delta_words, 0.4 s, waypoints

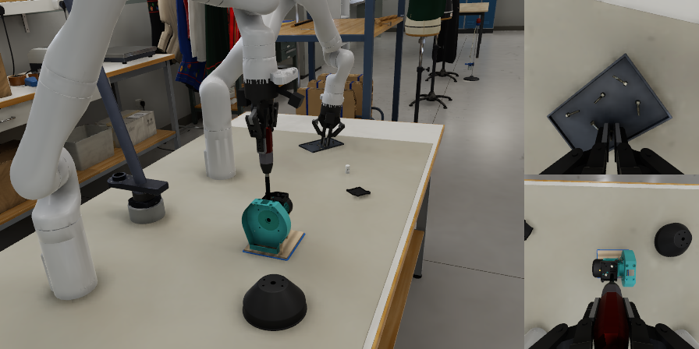R -14 338 987, 0 100 -1, -41 -1 -91, 30. L 210 575 1647, -16 99 2, 98 16 -13, 6. Camera 605, -2 39 92, 100 6 0

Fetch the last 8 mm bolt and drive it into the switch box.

R down 8 tipaway 0 close 30 L right 2 up 11 away 8 tipnear 1 cw 6 tipright 3 close 6
